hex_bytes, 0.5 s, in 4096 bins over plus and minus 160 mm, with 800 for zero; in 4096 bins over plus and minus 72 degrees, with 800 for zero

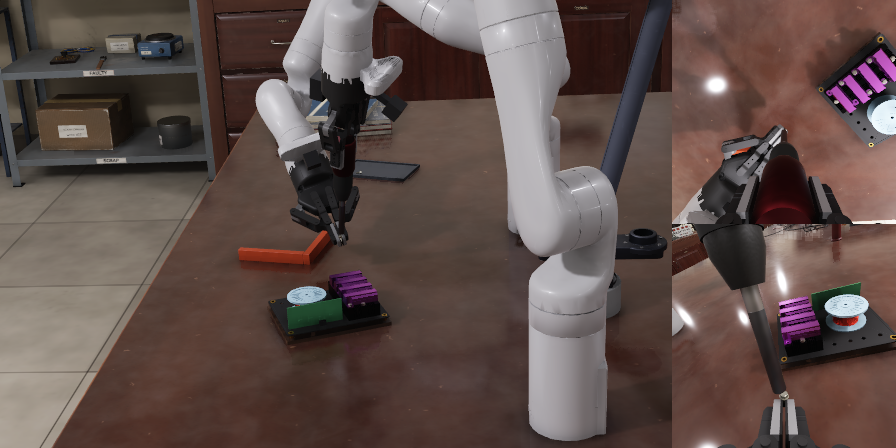R -43 695 1742, 30 51 -81, -95 22 -21, 2. L -22 525 1665, -9 95 30, -47 22 -85, 37. Camera 1524, -2 36 93, 100 7 0

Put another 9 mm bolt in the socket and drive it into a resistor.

8527EF7E4800800800FF68007FF800800800800FFF
